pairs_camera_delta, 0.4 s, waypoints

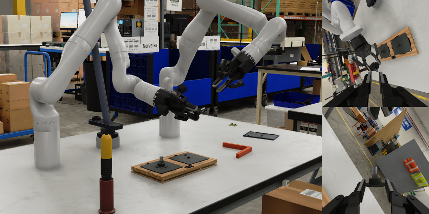R 110 18 1556, 79 35 -49, -15 -68 -72, 44. L 217 -82 1613, -72 68 -18, 60 73 34, 17. Camera 1275, 1 -98 -18

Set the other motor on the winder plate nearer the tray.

R: position x=+3 y=-32 z=+34 rotation rx=-3.0 ry=+4.3 rz=-16.3 grip=-10 | L: position x=-29 y=+14 z=-11 rotation rx=+0.6 ry=-2.5 rz=+2.5
